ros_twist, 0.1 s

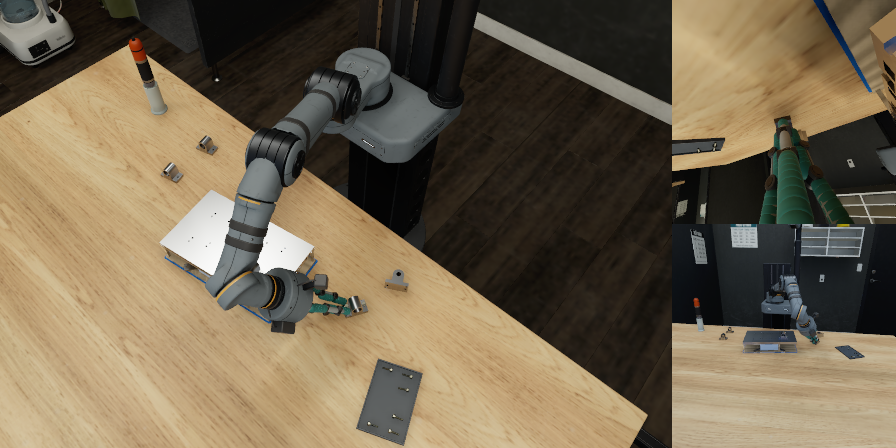R 488 314 32, -58 34 -74, -12 -93 -34, 12. Base. Camera 863 641 1080, -42 -38 -83, -67 74 0

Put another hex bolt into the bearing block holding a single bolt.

twist: {linear: {x: -0.001, y: 0.001, z: -0.012}, angular: {x: 0.00, y: 0.00, z: 0.00}}
gripper: {position: 0.010}
cmd_vel: {linear: {x: 0.000, y: 0.000}, angular: {z: 0.00}}
